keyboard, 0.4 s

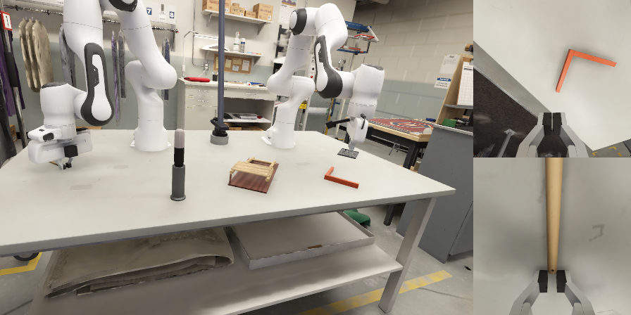R -576 394 855, 0 100 0, 44 0 90, 11. L 454 235 912, -1 100 0, 29 0 96, 1. Camera 406, 3 33 94, 100 -10 0

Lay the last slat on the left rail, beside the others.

R> d1 r7 s1 x3 L> z4
